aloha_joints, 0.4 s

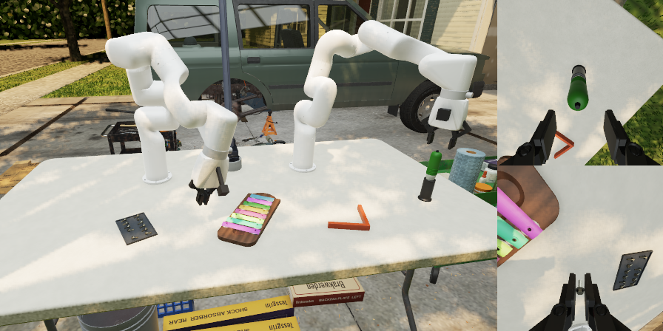R joints -9 15 42 121 -25 62 25, 457 -141 876, -5 -28 -96, 39 -89 24, 11. L joints -99 15 59 105 -14 68 85, 424 694 999, 0 0 -100, 87 50 0, 60. Camera 1308 -144 1360, -90 16 -41, 17 99 0
[-1.724, 0.261, 1.036, 1.829, -0.243, 1.185, 1.479, 0.67, -0.150, 0.255, 0.728, 2.116, -0.432, 1.083, 0.438, 0.12]

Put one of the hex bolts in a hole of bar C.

[-1.724, 0.262, 1.036, 1.829, -0.242, 1.185, 1.479, 0.67, -0.119, 0.407, 0.750, 1.997, -0.461, 1.103, 0.208, 0.00]
